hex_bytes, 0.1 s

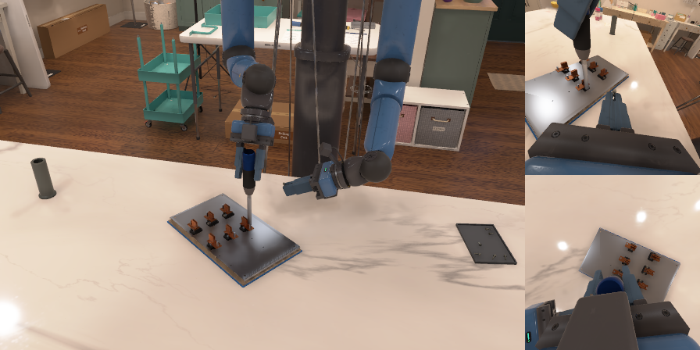R -34 570 941, -12 86 -49, -97 0 23, 35. L 68 648 1001, -89 41 21, 23 0 97, 2. Camera 747, 0 52 85, 100 0 0

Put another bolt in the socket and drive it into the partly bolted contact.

800800800800800800FEE800800800800800800F3E
